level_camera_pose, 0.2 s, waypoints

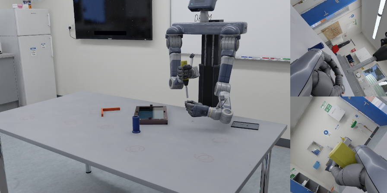R 234 263 1624, 23 -14 -96, -97 -7 -23, 0, tips 36 64 103, 20 35 71, 5 34 71, -9 29 68, -21 28 66. L 231 458 1680, -62 -24 75, 77 3 64, 0, tips 18 -40 106, 20 -52 108, 6 -45 62, -10 -43 56, -22 -42 51. Base. Camera 602, -1 24 97, 100 2 0
R558566656523486404403493477000t500500500i500500500m500500500r500500500l500500500 L558615670438476575577503564000t500500500i500500500m500500500r500500500l500500500 B500500500

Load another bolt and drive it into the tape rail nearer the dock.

R559566656523486404403493477000t497510494i502509482m500512486r499514484l499513479 L558614670t501494497i501507496m500500501r500501500l500500501
